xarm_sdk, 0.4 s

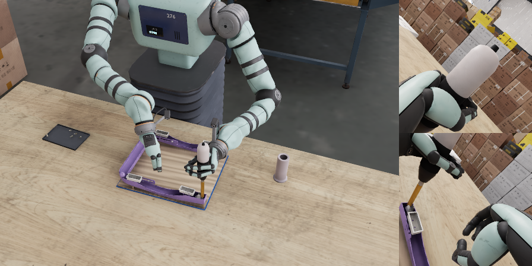R 576 197 132, 4 18 -98, 83 54 13, 2, tips 15 29 90, 15 51 92, 5 36 62. L 593 304 185, 71 -71 1, -71 -71 4, 0, tips 13 -32 102, 17 -37 103, 3 -36 101. Base. Camera 1477 688 1132, -71 -28 -64, -37 93 1
right.set_servo_cartesian([575.7, 197.0, 132.4, 172.3, -7.1, 124.1])
right.set_gripper_position(22)
right.move_thumb(14.7, 28.8, 90.2)
right.move_index(15.3, 50.8, 92.0)
right.move_middle(4.8, 36.1, 62.1)
left.set_servo_cartesian([592.9, 303.7, 185.4, 77.5, -87.7, 57.5])
left.set_gripper_position(0)
left.move_thumb(12.6, -31.7, 101.9)
left.move_index(17.1, -36.6, 103.1)
left.move_middle(3.5, -35.6, 100.9)
base.move(0.0, 0.0, 0.0)

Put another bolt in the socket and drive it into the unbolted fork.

right.set_servo_cartesian([576.0, 197.1, 132.2, 172.3, -7.1, 124.1])
right.move_thumb(14.6, 28.8, 90.2)
right.move_index(14.6, 50.7, 91.3)
right.move_middle(4.7, 36.2, 62.3)
left.set_servo_cartesian([592.5, 304.2, 187.4, 72.2, -87.7, 62.9])
left.move_thumb(19.6, -49.6, 94.9)
left.move_index(15.2, -15.7, 88.8)
left.move_middle(3.7, -35.2, 100.9)
